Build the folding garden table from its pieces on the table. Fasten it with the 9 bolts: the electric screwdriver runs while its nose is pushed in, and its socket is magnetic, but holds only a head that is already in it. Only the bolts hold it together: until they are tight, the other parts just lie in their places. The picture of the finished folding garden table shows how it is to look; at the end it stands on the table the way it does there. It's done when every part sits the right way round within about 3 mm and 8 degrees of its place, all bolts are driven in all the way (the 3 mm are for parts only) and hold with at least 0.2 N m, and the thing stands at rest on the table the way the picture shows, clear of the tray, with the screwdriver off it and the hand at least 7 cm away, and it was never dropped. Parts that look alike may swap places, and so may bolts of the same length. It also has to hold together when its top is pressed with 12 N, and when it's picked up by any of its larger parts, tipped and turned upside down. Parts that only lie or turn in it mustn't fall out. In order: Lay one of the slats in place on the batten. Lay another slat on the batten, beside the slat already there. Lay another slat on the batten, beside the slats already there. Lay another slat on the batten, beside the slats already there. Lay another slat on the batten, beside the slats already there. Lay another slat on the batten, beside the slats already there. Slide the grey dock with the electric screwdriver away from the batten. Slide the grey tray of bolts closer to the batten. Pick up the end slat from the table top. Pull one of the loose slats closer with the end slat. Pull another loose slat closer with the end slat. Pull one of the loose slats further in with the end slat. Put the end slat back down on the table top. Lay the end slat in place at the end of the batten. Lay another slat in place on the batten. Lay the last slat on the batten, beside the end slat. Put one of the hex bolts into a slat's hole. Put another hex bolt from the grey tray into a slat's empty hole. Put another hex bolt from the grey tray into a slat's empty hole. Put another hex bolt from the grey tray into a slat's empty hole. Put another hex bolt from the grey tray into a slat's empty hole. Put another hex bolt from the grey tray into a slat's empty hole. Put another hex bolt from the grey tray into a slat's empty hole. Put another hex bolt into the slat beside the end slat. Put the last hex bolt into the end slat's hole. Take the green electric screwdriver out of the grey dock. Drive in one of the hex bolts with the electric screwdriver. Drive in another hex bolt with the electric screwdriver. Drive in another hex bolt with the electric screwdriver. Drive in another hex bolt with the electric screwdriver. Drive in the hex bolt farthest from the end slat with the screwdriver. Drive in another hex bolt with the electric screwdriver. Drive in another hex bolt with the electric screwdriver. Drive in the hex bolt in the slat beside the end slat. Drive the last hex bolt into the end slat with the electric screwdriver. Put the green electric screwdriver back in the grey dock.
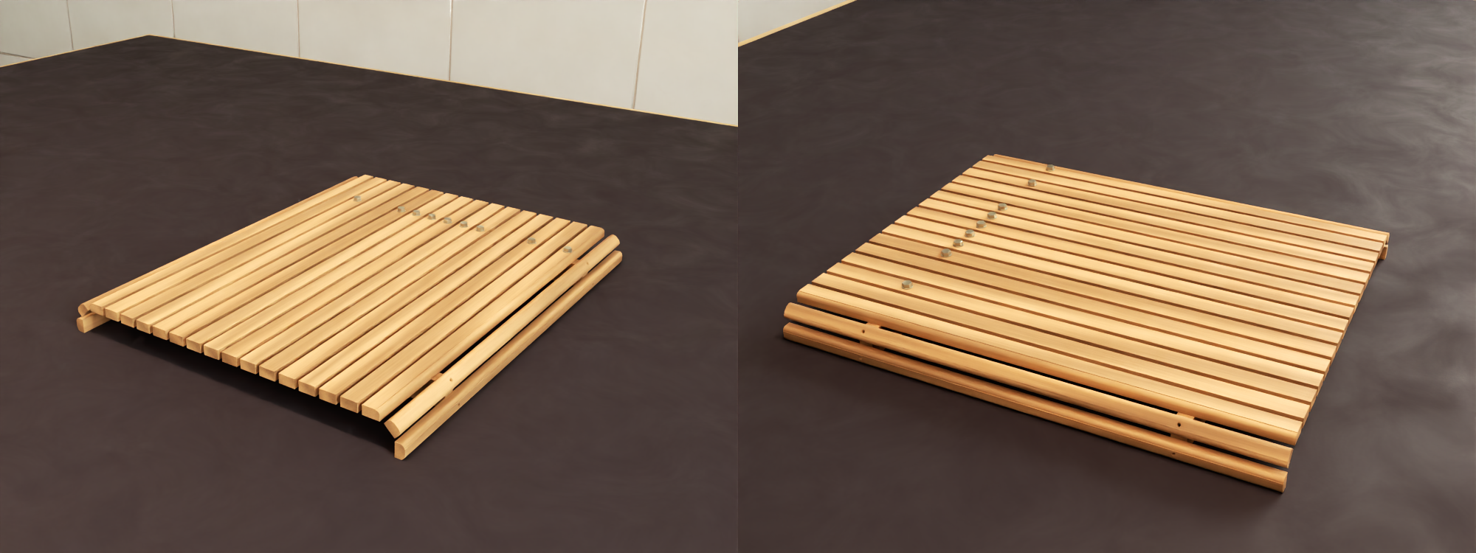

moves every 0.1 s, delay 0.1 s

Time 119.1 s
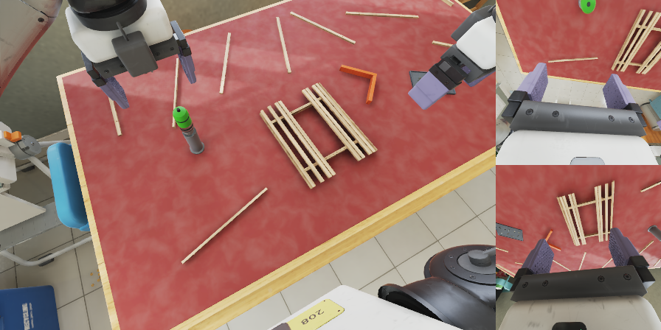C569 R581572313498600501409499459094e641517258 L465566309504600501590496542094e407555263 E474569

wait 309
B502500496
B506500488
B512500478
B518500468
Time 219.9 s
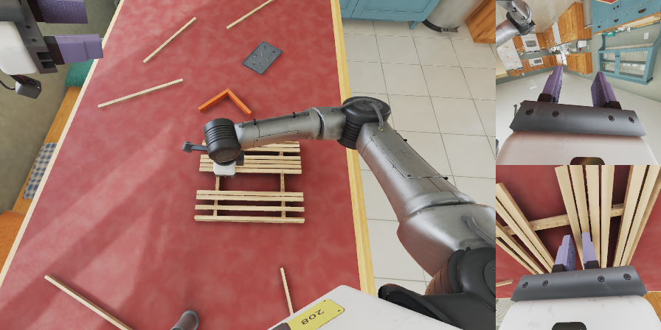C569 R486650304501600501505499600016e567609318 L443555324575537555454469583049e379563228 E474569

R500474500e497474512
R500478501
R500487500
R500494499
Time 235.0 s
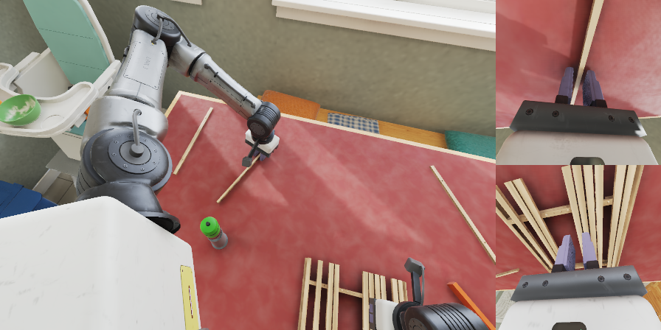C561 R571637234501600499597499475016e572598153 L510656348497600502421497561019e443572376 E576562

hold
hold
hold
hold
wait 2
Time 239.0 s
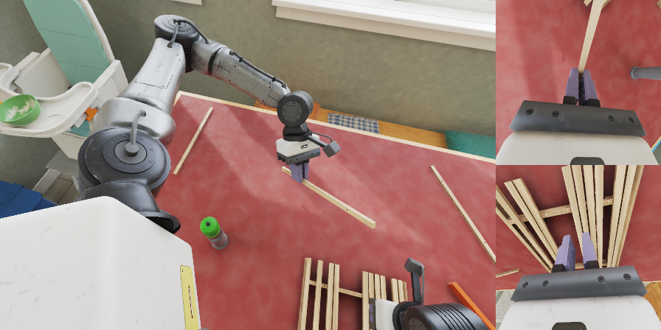C561 R571637234501600499597499475016e572598153 L536624305513569429414473457005e458577376 E576562

L527479452469475524500
L525478453469478526500
L523477452468481527500
L523476452468484529500
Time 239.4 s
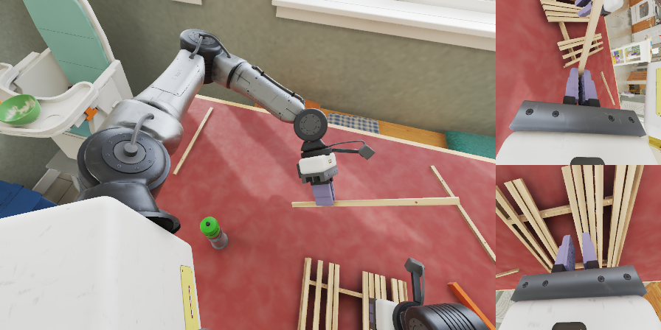C561 R571637234501600499597499475016e572598153 L546615287519543412443432455005e468583375 E576562

L522476453468487530500e533524485
L520478457470491528500
L517481462473494525500e524537479
L513486472479496519500e515538480
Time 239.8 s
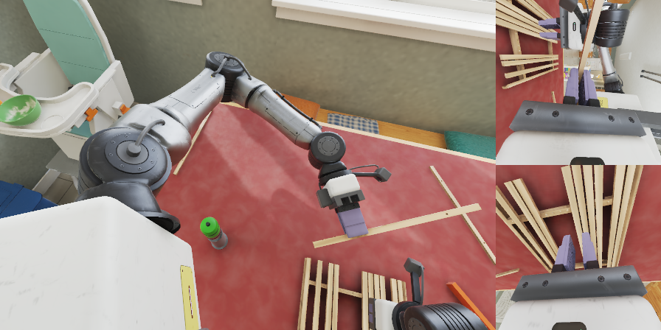C561 R571638234501600499597499475016e572598153 L555605269524509403483402486005e482593369 E576562

L508491482486498512500e508529485
L503495492494499506500
L501499498498500502500
L500500500
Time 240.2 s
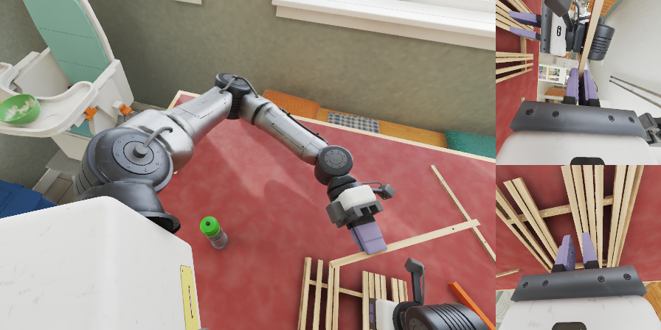C562 R570642233501600499597499474016e571603152 L558606261525497403499400503005e488609363 E576562

hold
hold
hold
hold
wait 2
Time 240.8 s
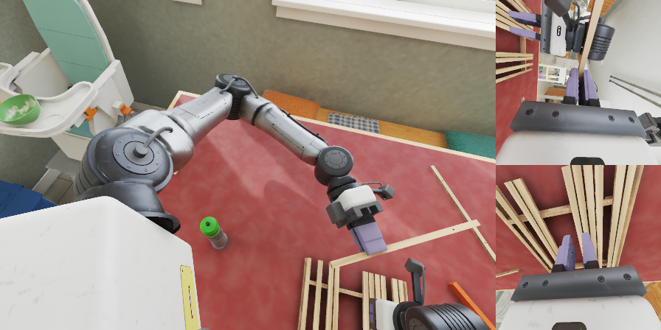C561 R571637234501600499597499475016e572598153 L558601262525496403499400504005e486604363 E576562

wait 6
E494500
E475499
E445496
E410494
E380492
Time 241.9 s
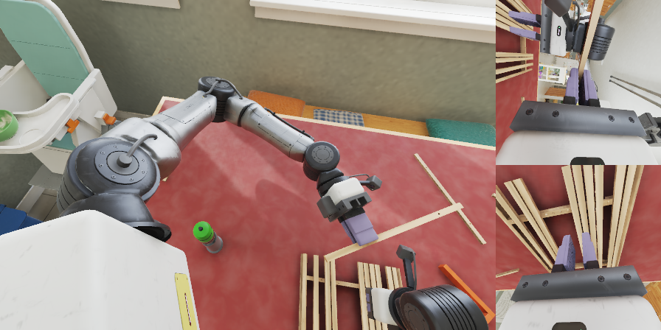C561 R573642238501600499598499482016e580603157 L558606265533496406499400503005e479609360 E569561

E360490
E350489
E353490
E369491
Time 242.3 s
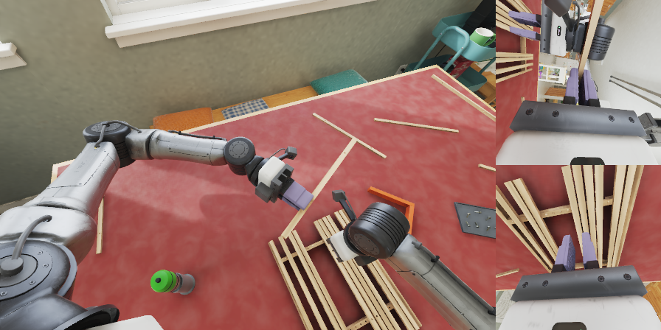C560 R555641269502600499593499536016e603602203 L528605284577496436497400502005e412608325 E535559

E395493
E430495
hold
hold
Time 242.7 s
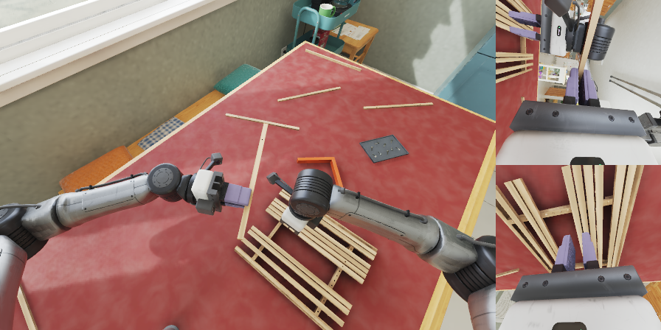C558 R532641295502600500565499576016e606602260 L502605295598496480496400501005e380608276 E511557

hold
hold
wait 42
R499499501499501500514 L499499500
R496497502498504502500 L497495502496502501500e501501500
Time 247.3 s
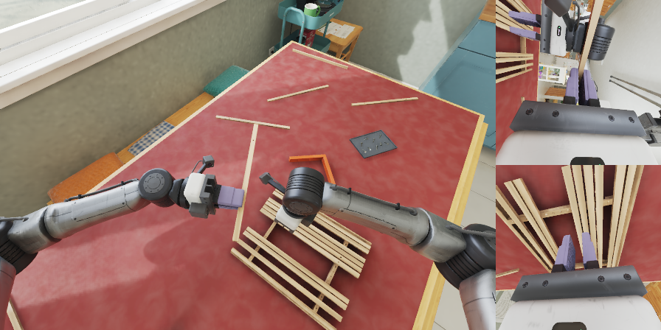C557 R529641296502600500561499579016e604602265 L498605295599496485496400501005e377608269 E509557

R492494505496508505500 L494490505491506503500e502499502
R486489509492515509500 L490484510485510506500e504495507
R479483514488522512500 L485477514480513509500e505488512
R471476518483529514500 L480470518474517513500e509485517
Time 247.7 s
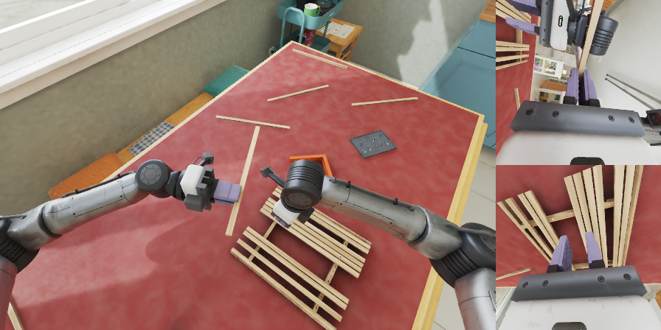C557 R525639298494600494570508571030e602602266 L496602297598498478501401513005e378607271 E509557

R465471521479533515500 L477466520471519516500e514485521
R465471522476533514500 L476465520471519519500e518486523
R467472521474531513500 L477466519473519520500e523488523
R468472520472529511500 L476465519474518523500e525483525
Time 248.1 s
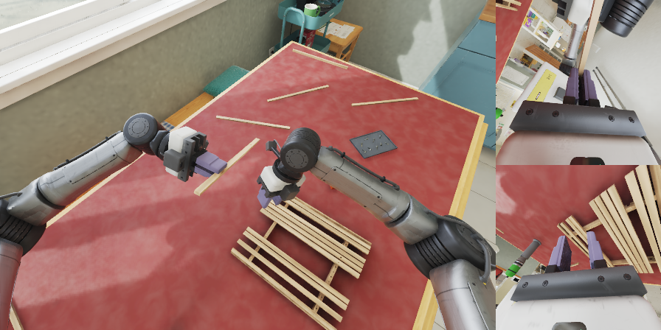C557 R512627306468591474588539527030e592604271 L486588305588505453530416546005e383601278 E509557

R468472521470528509500 L476465519475518525500e527481526
R467472522468526508500 L478468518479516524500
R467471522466524507500 L482474515483513521500
R467470521463522505500 L487482511488509515500
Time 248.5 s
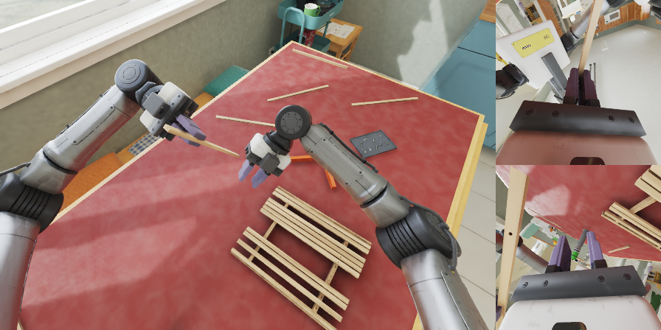C557 R498615316442569457581550471030e579604276 L476574313570511430566452558005e393593288 E509557

R467469521461519504500 L492489507493506510500
R471472519465515504500 L497494503497503505500
R477478516472511503500e472489506
R485486510480507502500
